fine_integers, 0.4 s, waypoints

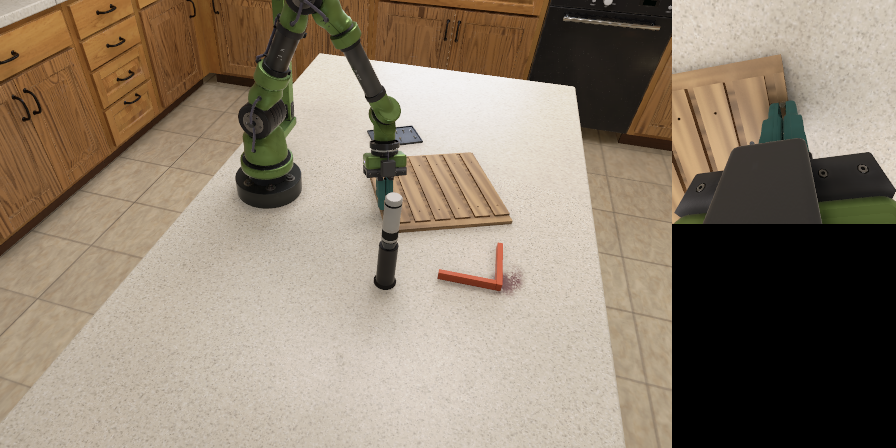R 310 -15 38, 14 -31 -94, -90 -43 1, 6. Camera 465 -931 772, -22 72 -66, 95 30 1
31032,-1471,3760,24638,-15611,4334,619

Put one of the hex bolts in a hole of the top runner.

31027,-1494,3197,24601,-15588,4397,0
